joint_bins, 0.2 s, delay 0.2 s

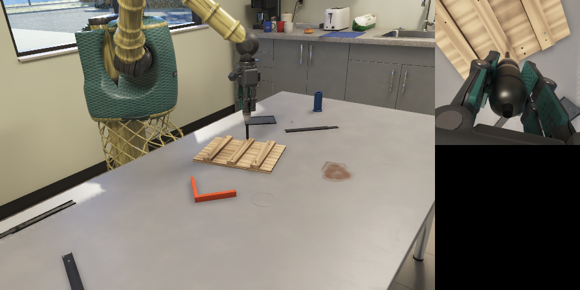R joints 157 30 -3 112 -39 -49 -20, 641 -440 938, -3 -4 -100, -54 84 -1, 33. Torso joints 528. Base. Camera 831 -1717 1374, -22 88 -42, 98 21 -6

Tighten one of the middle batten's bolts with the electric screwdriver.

128 128 128 128 128 129 128 53 128 128 128 128
